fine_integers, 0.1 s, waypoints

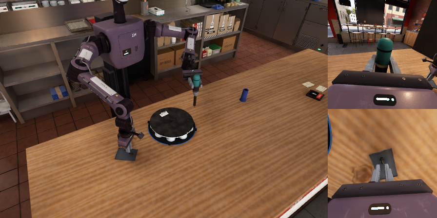R 555 -378 51, -2 1 -100, 46 -89 -2, 13. L 655 44 314, 81 -58 -10, -59 -81 1, 37. Base. Camera 1197 -748 928, -55 54 -64, 70 71 0
55512,-37756,5090,-30353,-7390,227,1287,65475,4353,31365,19604,-6287,17786,3669,0,0,0

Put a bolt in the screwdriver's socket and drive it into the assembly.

55512,-37756,2590,-30274,-7730,187,1287,65462,4419,31376,19596,-6276,17890,102,20,-39,8
